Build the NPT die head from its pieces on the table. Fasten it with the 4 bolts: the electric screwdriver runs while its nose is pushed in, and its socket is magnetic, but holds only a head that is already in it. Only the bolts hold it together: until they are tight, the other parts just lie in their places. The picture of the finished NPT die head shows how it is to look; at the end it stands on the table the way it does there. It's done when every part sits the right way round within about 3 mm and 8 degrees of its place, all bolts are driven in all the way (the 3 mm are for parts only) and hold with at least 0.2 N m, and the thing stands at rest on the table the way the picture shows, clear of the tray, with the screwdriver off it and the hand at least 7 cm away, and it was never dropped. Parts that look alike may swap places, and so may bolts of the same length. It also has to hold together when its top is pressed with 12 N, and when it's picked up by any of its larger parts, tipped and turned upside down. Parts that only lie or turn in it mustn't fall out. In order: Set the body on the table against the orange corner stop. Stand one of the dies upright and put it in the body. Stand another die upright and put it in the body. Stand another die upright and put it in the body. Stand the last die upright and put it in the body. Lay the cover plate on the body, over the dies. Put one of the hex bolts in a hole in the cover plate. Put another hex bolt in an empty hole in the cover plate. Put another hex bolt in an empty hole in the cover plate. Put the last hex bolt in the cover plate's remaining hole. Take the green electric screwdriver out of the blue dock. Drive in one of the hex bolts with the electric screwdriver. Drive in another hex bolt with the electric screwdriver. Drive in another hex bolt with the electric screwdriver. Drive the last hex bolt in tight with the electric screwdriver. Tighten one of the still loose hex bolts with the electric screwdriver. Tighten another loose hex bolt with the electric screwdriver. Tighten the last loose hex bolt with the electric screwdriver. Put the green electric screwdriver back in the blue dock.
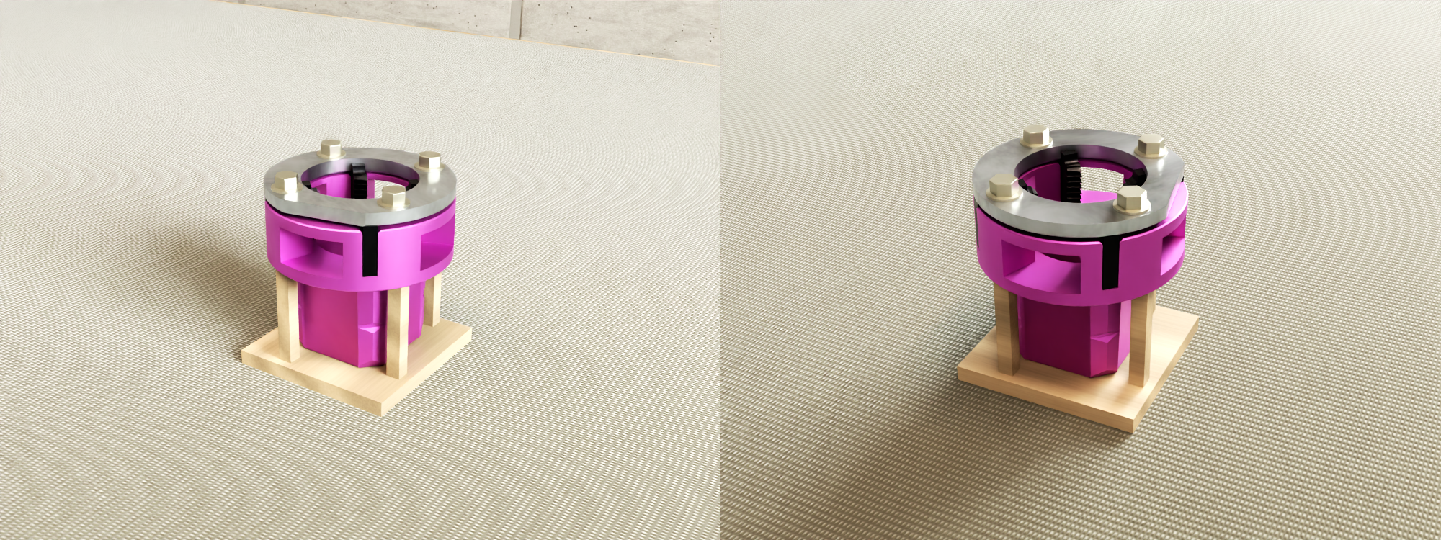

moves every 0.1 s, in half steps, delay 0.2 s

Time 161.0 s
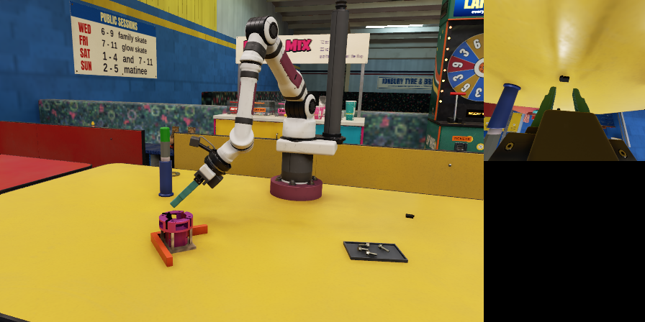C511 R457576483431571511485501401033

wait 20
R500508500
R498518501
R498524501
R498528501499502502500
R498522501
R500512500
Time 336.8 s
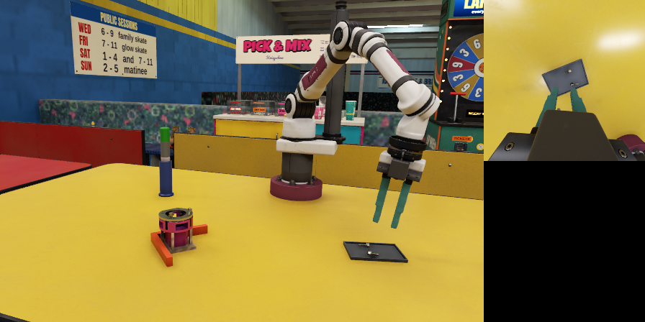C511 R577567427487599507416485552025

R496502505496536507500
R496502505496536507500
R495502505496536507497
R495504505496536507500
R495504505494536507496
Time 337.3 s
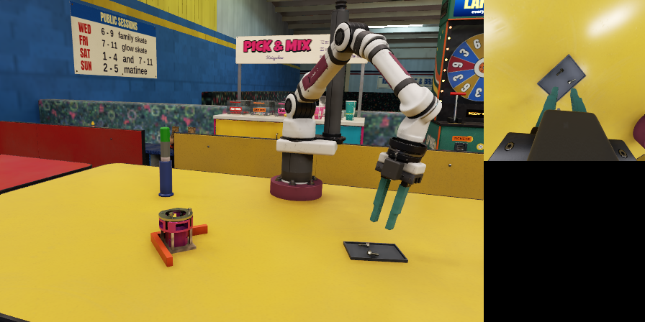C511 R575568429483598509440483578025

R495502505494536507500
R495502505493536509500
R495502505493536509500
R495502505493536509500
R495504505494534507500
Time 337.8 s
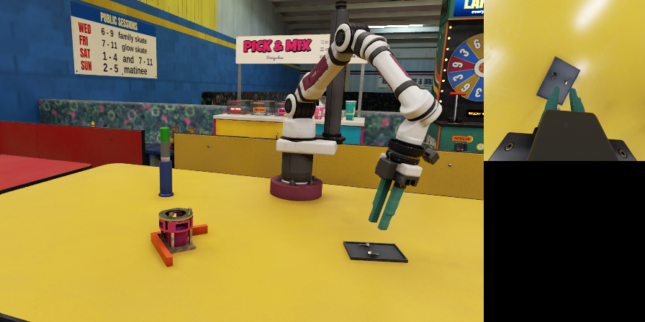C511 R573569430480597510472484595021

R495504505494534507500
R495502505493536509500
R495502505493536509500
R495506505493536509500
R495508505491536510500
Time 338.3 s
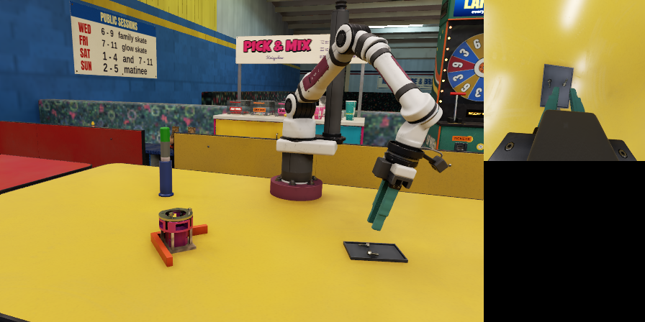C511 R572569432477597512506490599021

R497512503492532508500
R497516503492528506500
R498522501495520505500
R498528501497512503500
R498522501
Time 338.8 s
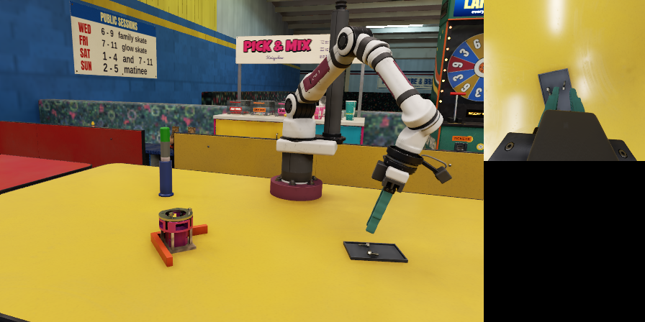C511 R570572433473596513538498593021

hold
hold
hold
hold
hold
hold
